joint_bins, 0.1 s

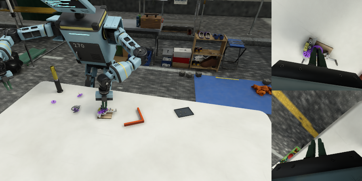R joints 111 58 -104 81 -89 75 -37, 540 -429 103, 0 0 -100, -87 49 0, 10. L joints 91 53 -86 95 72 -70 65, 523 308 40, 11 -5 -99, -36 93 -9, 5. Torso joints 433. Base. Camera 1324 721 818, -79 -19 -59, -23 97 -1

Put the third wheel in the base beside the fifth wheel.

128 128 128 128 128 128 128 23 128 128 128 129 128 128 128 0 128 128 128 128
